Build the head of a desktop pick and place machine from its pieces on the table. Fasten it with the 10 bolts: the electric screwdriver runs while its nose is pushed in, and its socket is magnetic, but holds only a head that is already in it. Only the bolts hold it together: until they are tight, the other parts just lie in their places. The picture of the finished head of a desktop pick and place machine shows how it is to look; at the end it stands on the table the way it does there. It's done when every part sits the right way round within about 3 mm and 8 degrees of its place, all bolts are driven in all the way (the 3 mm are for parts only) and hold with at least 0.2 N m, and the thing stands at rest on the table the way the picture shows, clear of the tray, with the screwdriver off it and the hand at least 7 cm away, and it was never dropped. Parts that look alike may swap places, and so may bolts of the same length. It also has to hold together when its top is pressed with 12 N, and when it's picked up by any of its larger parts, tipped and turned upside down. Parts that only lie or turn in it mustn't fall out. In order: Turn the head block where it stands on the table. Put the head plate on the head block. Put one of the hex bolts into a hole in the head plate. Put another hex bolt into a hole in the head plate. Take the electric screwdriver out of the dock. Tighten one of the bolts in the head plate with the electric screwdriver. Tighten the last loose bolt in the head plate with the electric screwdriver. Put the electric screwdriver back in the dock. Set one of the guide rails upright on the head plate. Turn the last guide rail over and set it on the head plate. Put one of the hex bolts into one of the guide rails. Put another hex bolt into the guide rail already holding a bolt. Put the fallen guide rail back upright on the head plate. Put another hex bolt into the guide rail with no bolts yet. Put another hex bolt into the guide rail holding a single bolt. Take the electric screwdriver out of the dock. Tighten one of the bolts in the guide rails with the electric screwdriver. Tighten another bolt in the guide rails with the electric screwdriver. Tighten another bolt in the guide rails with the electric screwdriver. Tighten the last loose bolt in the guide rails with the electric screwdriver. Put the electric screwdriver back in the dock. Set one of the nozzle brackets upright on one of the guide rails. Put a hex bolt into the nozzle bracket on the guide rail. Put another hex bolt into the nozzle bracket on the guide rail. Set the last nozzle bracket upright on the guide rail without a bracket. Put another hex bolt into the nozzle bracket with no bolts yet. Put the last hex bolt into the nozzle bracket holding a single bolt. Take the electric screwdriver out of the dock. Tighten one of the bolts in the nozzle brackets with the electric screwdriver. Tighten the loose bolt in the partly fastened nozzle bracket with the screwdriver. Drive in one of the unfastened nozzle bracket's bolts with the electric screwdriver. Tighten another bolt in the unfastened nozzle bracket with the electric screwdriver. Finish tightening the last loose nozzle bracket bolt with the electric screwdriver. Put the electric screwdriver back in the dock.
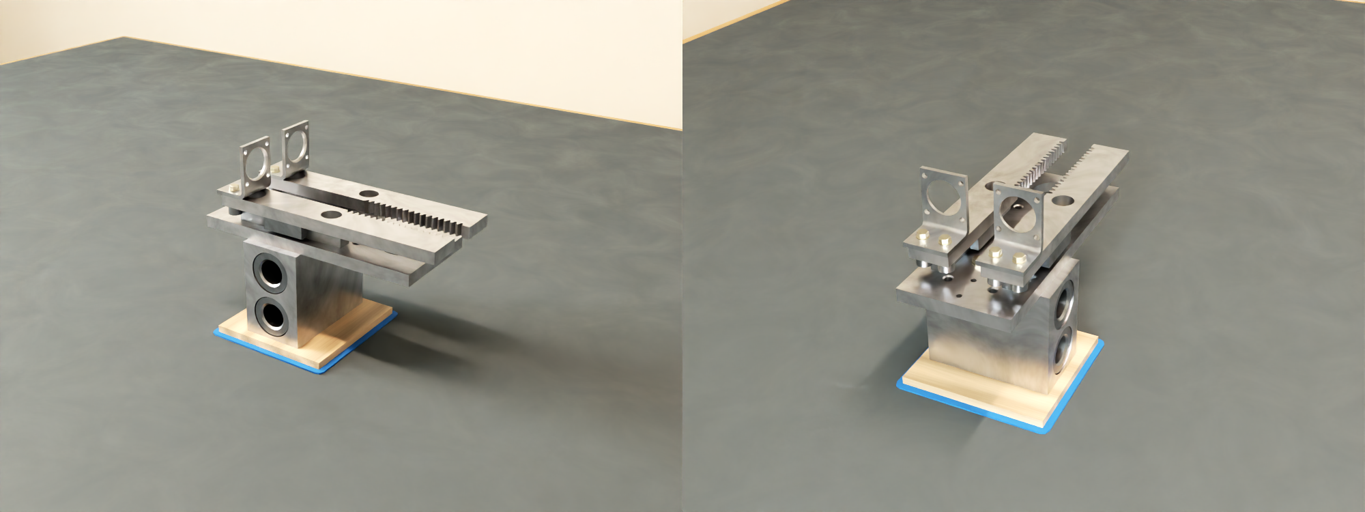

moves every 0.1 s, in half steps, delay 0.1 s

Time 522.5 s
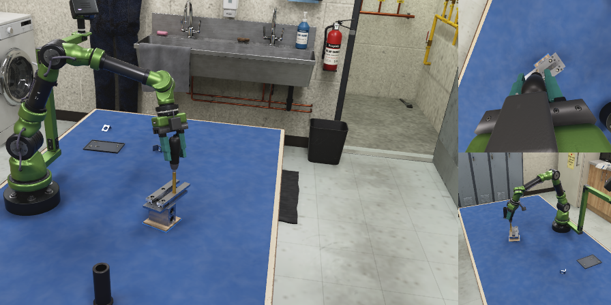C525 R468654564521594472417501444040e380583578

hold
hold
hold
hold
R500502500
hold
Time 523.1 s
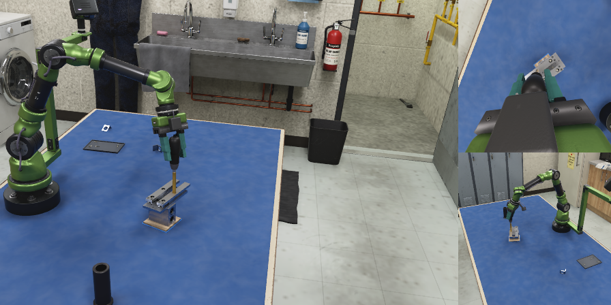C525 R468654564521594472417501444040e380583578

R500504500
R500508502
R500510502
R500510500
R500510500
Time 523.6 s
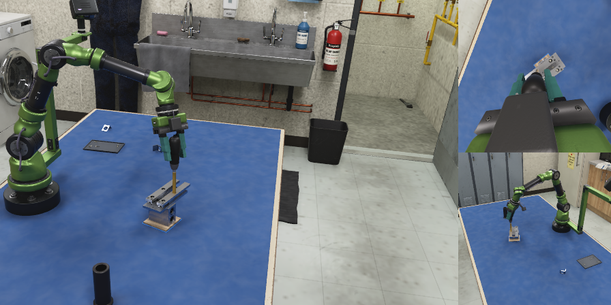C525 R468654564521594472417501444040e380583578

hold
hold
hold
hold
hold
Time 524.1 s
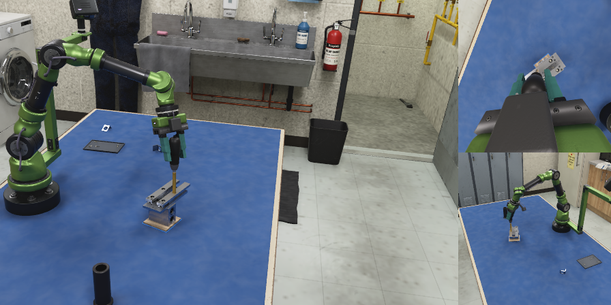C525 R468655564521594472417501444040e380583578

hold
hold
hold
hold
hold
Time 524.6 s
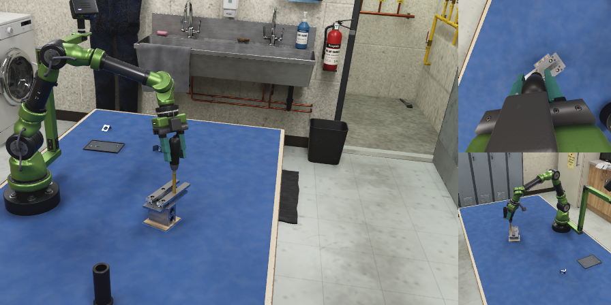C525 R468655564521594472417501444040e380583578

hold
hold
hold
hold
hold
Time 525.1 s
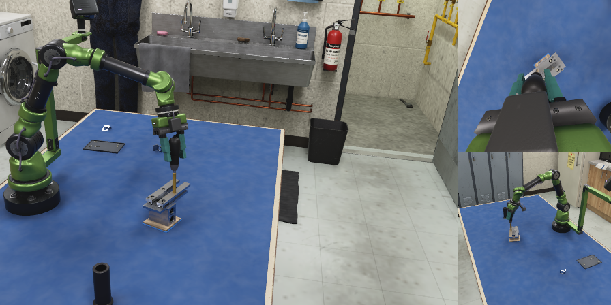C525 R468655564521594472417501444040e380583578

hold
hold
hold
R500510500
R500514500
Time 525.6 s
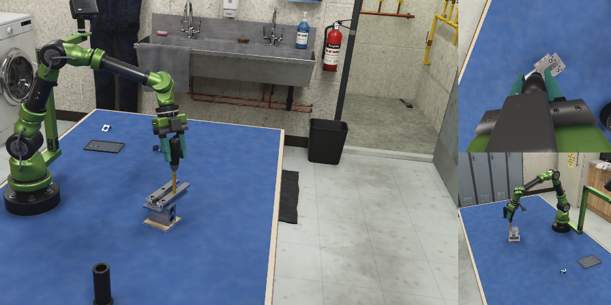C525 R468655564521594472417501444040e380583578

R498514500
R498512502
hold
hold
R500512500502500502500
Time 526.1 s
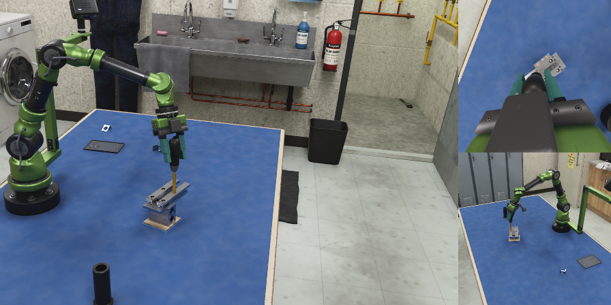C525 R468656564521594471417501444040e380583578

hold
hold
hold
hold
hold
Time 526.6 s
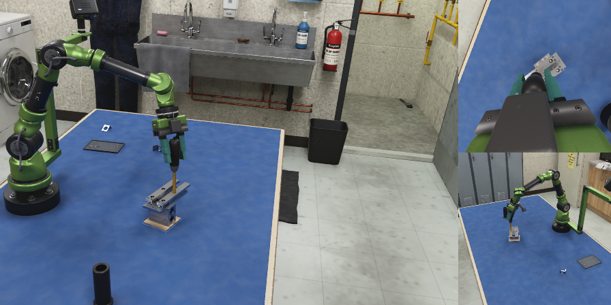C525 R468656564521594472417501444040e380583578

R500512502
hold
hold
R498510500
hold
